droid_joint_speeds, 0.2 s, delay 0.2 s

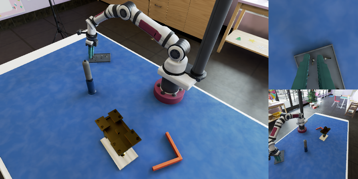R joints 80 64 59 -10 54 147, 109 -571 30, 9 -18 -98, -90 -43 0, 16. Camera 628 296 724, -51 -46 -73, -68 73 2

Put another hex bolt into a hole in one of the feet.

[-0.01, 0.01, 0.03, 0.01, -0.06, 0.06, 0.86]
